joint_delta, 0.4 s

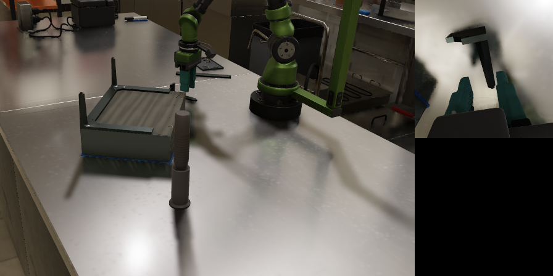R joints 26 14 -15 132 -5 40 1, 225 -193 52, 0 0 -100, -84 -54 1, 32. Camera 977 1098 604, -49 -75 -44, -85 52 5

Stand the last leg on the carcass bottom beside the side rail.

R514505500504511482479500
